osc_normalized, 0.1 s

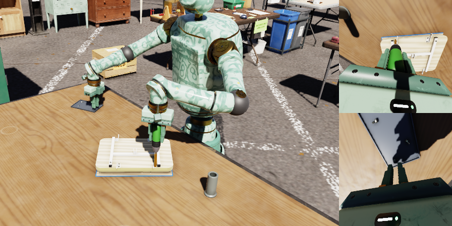R 535 -232 33, 0 0 -100, -83 -55 0, 14. L 476 393 175, 0 0 -100, 77 -64 0, 33. Base. Camera 963 1350 849, -43 -77 -47, -89 46 6

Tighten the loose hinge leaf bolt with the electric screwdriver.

[0.000, 0.000, 0.000, 0.000, 0.000, 0.000, 0.75, 0.000, 0.000, 0.000, 0.000, 0.000, 0.000, 0.58, 0.000, 0.000, 0.000]
